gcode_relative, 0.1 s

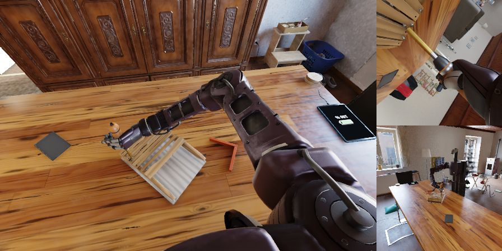R 524 88 196, 65 76 -8, -76 63 -17, 0, tips 16 59 95, 17 63 105, 4 34 101, -10 50 101, -21 74 92. Base. Head -24 53. Camera 120 -32 689, 55 -24 -80, -41 -91 0

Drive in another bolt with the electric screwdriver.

G91 G1 X-0.1 Y-0.7 Z-0.5
M100 (thumb) -1.0 -0.5 1.0
M100 (middle) 0.0 1.1 1.0
M100 (ring) 0.1 1.8 0.6
M100 (little) 3.3 0.3 -0.6
